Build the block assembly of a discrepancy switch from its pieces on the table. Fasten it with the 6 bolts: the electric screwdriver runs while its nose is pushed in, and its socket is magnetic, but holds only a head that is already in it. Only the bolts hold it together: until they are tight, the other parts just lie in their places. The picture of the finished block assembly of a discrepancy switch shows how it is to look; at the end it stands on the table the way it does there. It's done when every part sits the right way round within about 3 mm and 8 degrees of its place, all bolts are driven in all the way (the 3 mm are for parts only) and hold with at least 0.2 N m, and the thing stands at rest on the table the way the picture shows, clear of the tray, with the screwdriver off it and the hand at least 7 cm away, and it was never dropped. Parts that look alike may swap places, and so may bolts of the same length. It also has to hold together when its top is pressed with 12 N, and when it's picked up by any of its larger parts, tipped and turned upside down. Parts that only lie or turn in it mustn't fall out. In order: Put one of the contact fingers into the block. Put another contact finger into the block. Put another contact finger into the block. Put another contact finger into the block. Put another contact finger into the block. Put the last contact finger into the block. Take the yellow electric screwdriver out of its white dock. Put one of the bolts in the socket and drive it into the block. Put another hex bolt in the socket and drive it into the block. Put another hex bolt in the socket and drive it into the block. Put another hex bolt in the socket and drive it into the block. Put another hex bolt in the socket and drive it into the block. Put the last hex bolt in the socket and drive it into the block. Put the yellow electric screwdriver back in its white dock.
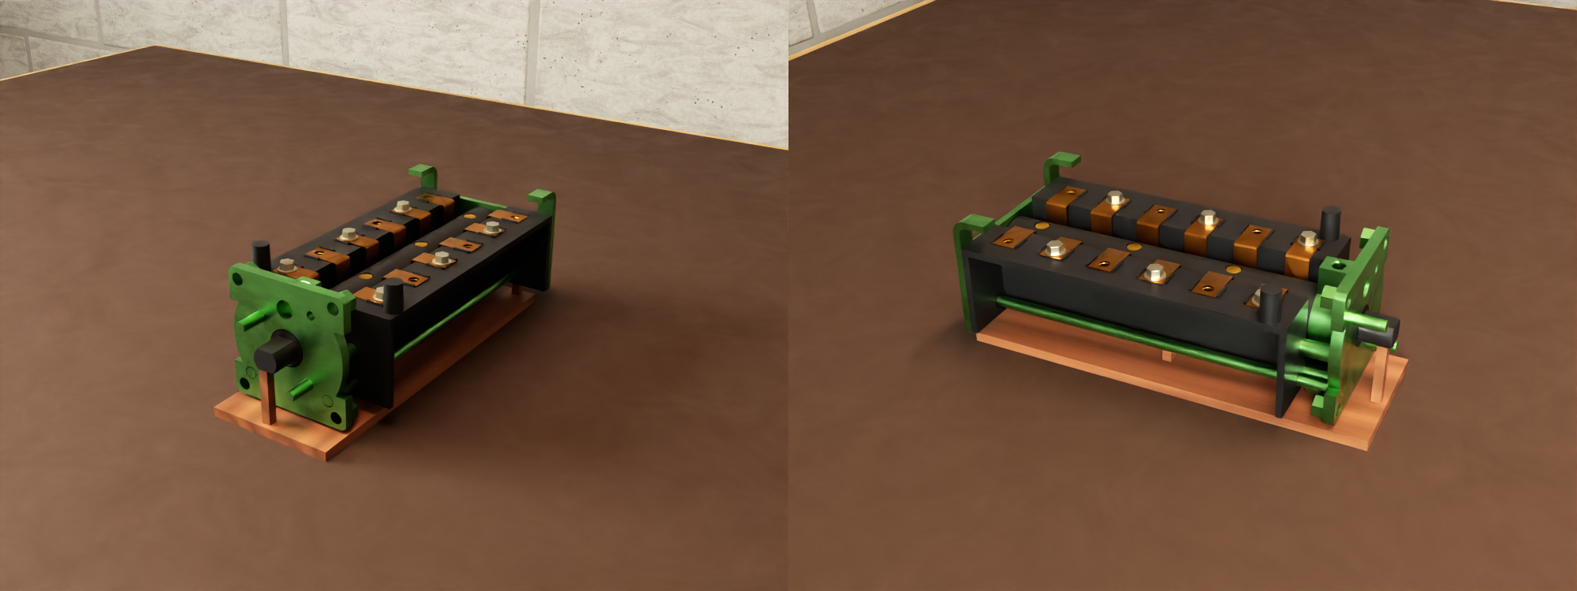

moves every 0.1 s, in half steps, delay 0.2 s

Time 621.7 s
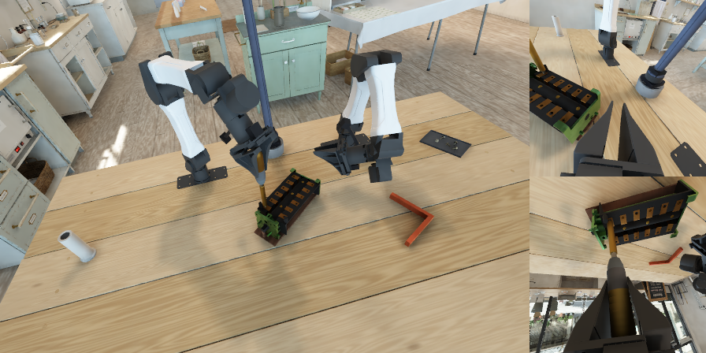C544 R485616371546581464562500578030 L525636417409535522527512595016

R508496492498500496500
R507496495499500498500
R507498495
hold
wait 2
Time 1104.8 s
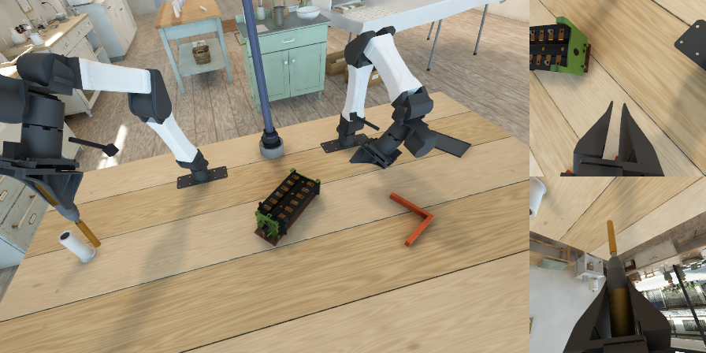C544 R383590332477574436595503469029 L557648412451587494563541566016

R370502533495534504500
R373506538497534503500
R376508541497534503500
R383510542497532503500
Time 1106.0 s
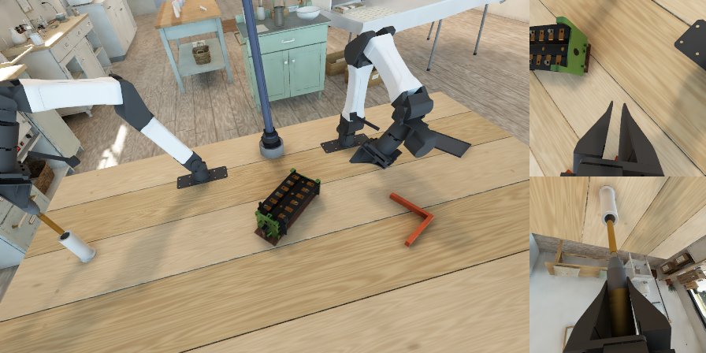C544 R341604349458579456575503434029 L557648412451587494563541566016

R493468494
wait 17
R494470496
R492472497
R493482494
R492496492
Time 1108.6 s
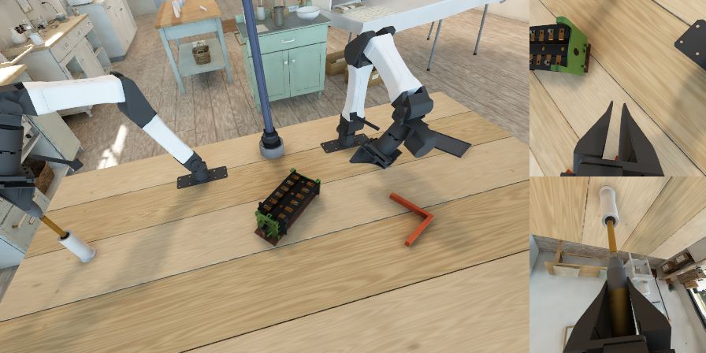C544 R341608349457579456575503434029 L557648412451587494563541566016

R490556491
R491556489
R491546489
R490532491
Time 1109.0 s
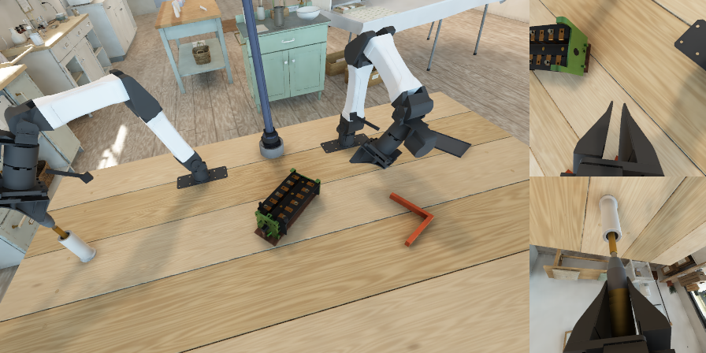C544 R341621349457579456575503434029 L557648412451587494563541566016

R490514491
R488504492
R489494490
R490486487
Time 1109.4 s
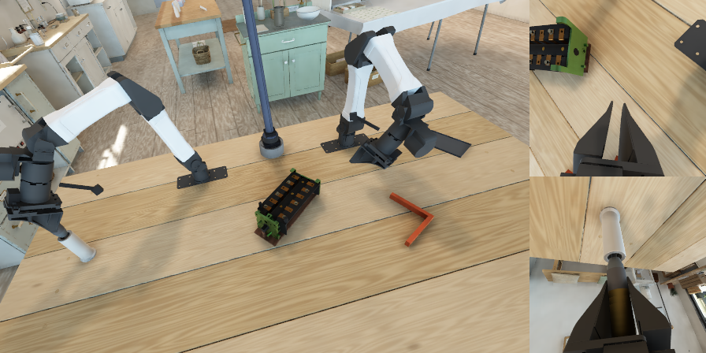C544 R340631350457579456575503434029 L557648412451587494563541566016

R491480489
R488474492491500510500
hold
hold
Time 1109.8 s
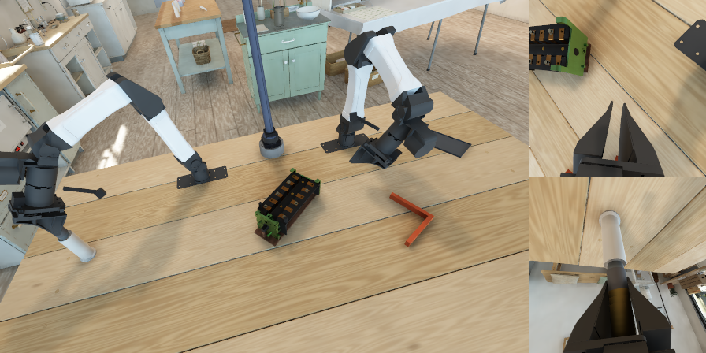C544 R341633349457578455575503434029 L557648412451587494563541566016

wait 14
R491478493492500508500
R498488496495500504500
R505494496498498501500
R502494499
hold
hold
R502496499499500503527
hold
hold
hold
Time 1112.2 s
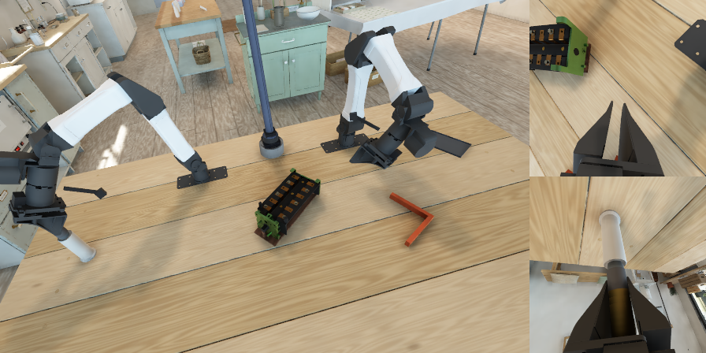C544 R341634349457578455575503434046 L557648412451587494563541566016

hold
R502494499
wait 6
R503492501
R506486504
R515476509
R521464519
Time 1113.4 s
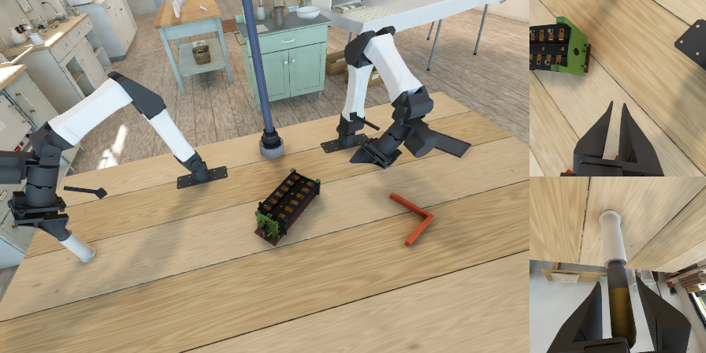C544 R341633349456578455575503434056 L557648412451587493563541566016

R526454524
R526450526498500501500
R523456523
R519468514
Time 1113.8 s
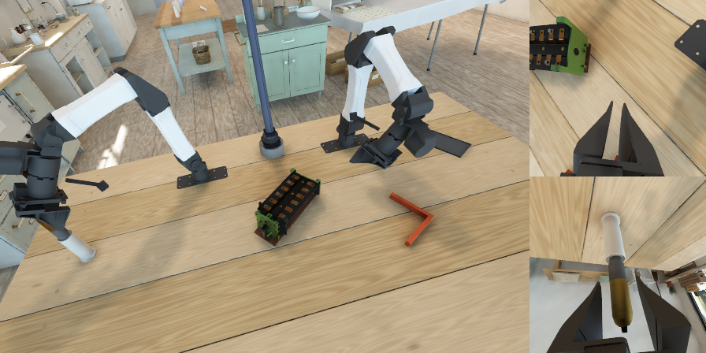C544 R345627353457578455575503434056 L557648412451587493563541566016

R509480507
R503488503
hold
hold
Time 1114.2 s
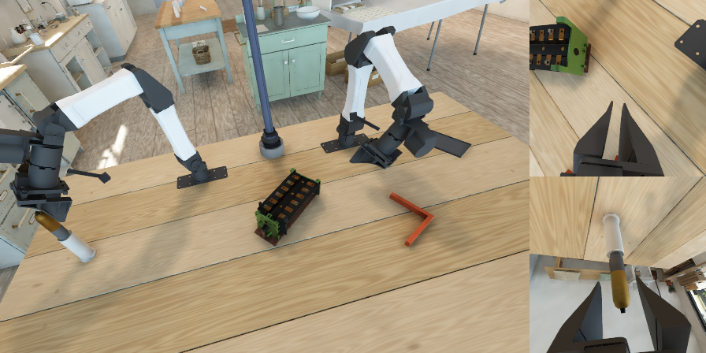C544 R347624355457578455575503434056 L557648412451587493563541566016

hold
hold
hold
hold
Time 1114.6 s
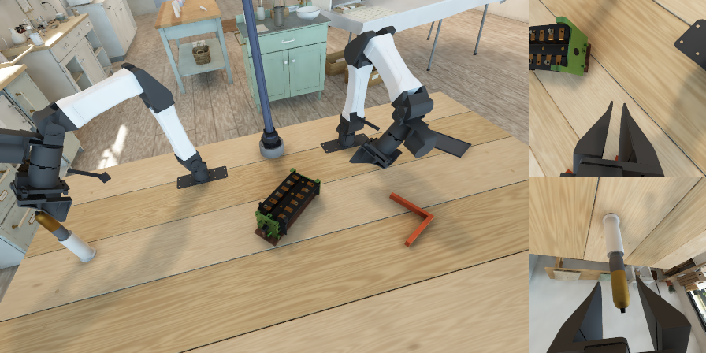C544 R347624355457578455575503434056 L557648412451587493563541566016

hold
hold
hold
hold
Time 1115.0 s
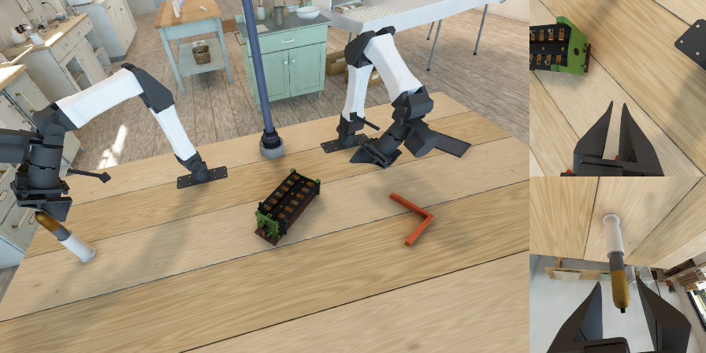C544 R347624355457578455575503434056 L557648412451587493563541566016

done
